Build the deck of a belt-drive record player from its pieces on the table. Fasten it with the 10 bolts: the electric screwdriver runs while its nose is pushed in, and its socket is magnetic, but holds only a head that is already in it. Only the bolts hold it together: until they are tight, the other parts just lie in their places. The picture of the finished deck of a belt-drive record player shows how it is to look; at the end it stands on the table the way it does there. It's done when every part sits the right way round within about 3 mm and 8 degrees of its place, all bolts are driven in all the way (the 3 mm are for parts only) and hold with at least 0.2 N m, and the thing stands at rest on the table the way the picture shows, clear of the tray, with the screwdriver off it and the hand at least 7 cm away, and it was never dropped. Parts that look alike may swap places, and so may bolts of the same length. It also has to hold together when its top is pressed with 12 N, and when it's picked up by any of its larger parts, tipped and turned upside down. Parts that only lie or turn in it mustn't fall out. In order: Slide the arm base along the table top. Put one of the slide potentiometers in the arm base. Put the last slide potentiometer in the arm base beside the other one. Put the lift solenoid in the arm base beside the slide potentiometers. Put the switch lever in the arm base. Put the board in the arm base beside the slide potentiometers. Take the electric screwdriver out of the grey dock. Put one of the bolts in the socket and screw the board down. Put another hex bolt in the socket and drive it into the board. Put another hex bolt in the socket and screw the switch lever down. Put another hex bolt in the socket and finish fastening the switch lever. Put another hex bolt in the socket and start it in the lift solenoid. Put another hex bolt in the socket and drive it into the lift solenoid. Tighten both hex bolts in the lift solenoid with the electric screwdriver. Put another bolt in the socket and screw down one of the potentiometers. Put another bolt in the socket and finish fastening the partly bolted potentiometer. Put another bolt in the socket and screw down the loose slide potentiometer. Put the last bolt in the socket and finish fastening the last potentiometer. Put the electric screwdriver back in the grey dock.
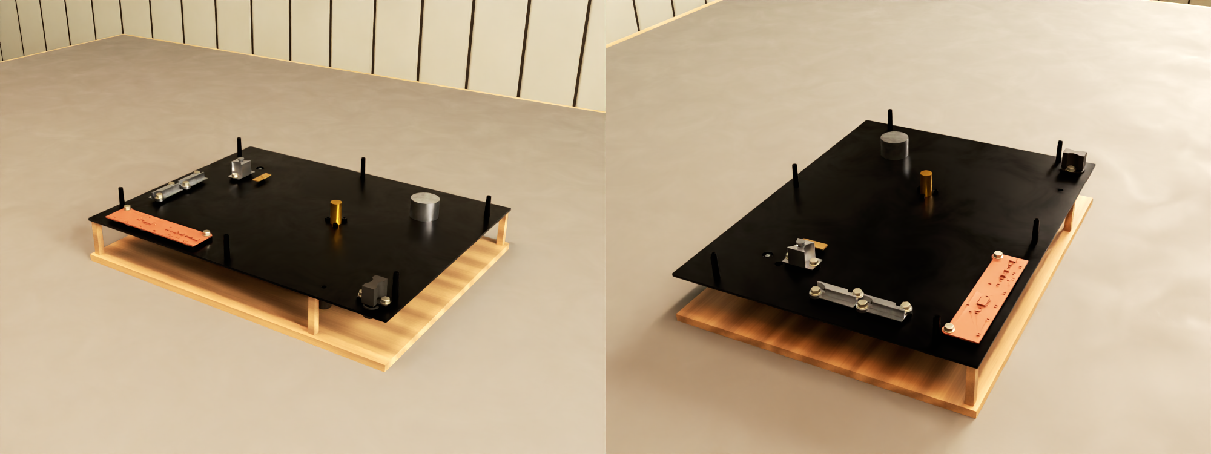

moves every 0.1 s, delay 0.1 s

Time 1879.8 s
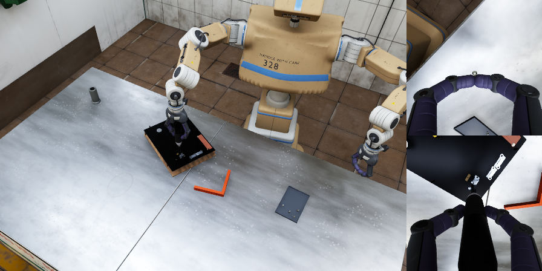C548 R476767492501600494590496456022t500481645i500520646e492691547 L662791460500600500534500406000t500507630i500494631e695704499

hold
hold
hold
hold
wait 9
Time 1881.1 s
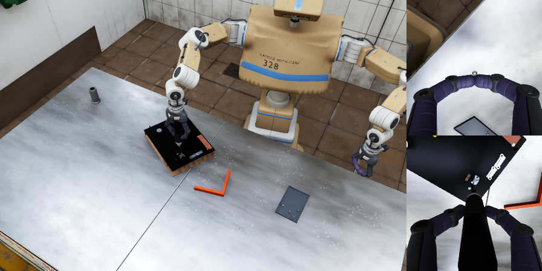C548 R476767492501600494590496456022t500481645i500520646e492691547 L662791460500600500534500406000t500507630i500494631e695704499

hold
hold
hold
hold
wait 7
